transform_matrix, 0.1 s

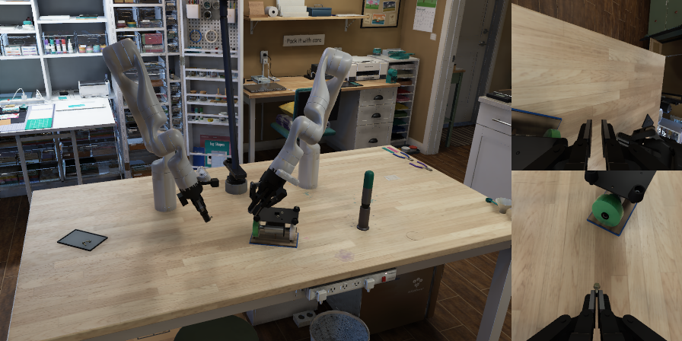R 384 -242 112, -1 37 -93, 100 1 0, 3. L 501 -95 176, 2 -58 -82, 1 -82 58, 13. Camera 1773 -578 891, -86 33 -39, 35 94 1
right matrix: -0.007 1.000 -0.006 0.384 0.927 0.009 0.374 -0.242 0.374 -0.003 -0.927 0.112; gripper: 0.003
left matrix: 1.000 0.007 0.015 0.501 0.015 -0.818 -0.576 -0.095 0.008 0.576 -0.818 0.176; gripper: 0.013

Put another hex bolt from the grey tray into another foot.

right matrix: -0.009 1.000 -0.002 0.410 0.897 0.009 0.442 -0.201 0.442 0.003 -0.897 0.120; gripper: 0.000
left matrix: 1.000 0.007 0.015 0.501 0.015 -0.817 -0.577 -0.095 0.008 0.577 -0.817 0.176
